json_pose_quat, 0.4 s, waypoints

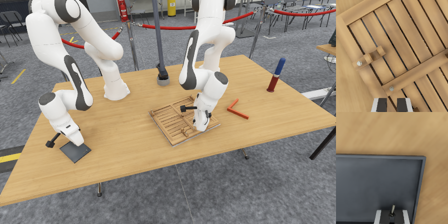R 458 -591 779, 1 0 -100, -76 -65 0, 6. L 552 55 829, -9 -33 -94, -97 26 0, 12. Camera 1155 -205 1467, -74 14 -65, 23 97 -5
{"right": {"position": [0.458, -0.591, 0.779], "rotation": [0.000, 0.908, -0.418, 0.004], "gripper": 0.006}, "left": {"position": [0.552, 0.055, 0.829], "rotation": [0.139, 0.600, -0.781, 0.104], "gripper": 0.012}}

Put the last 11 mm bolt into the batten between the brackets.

{"right": {"position": [0.459, -0.590, 0.778], "rotation": [0.000, 0.909, -0.418, 0.004], "gripper": 0.020}}
